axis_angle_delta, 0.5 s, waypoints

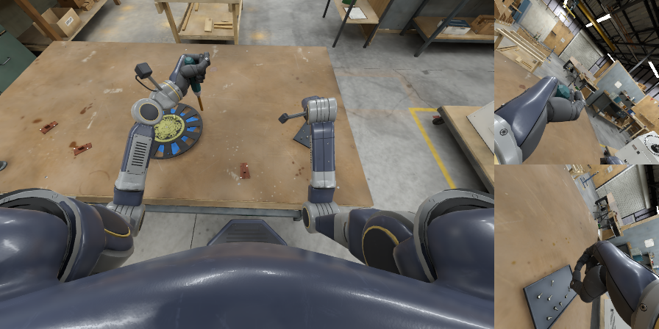R 559 -247 833, 13 -32 -94, 99 3 13, 0, tips 18 41 105, 19 53 107, 7 45 63, -10 43 56, -22 42 51. L 576 98 1044, 31 -95 -7, -94 -29 -18, 0, tips 34 -65 102, 20 -41 66, 5 -39 66, -9 -33 62, -22 -32 59. Base. Head 0 64. Camera 96 1 1351, 44 0 -90, 0 -100 0

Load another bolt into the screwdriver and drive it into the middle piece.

right position: -4.7 4.8 1.8; rotation: -0.84 -0.22 0.49 32.3; thumb: 0.1 1.3 -0.8; index: 0.3 -1.2 -0.8; middle: 0.0 0.0 0.0; ring: 0.0 0.0 0.0; little: 0.1 -0.1 0.0
left position: -3.2 -10.6 2.6; rotation: -0.07 0.21 -0.98 15.5; thumb: 0.0 -0.2 -0.1; index: 0.0 -0.5 -1.2; middle: 0.0 -0.6 -1.1; ring: -0.1 -0.9 -0.6; little: -0.1 -1.0 -0.9
base: 0.0 0.0 0.0
head: -0.1 -0.1
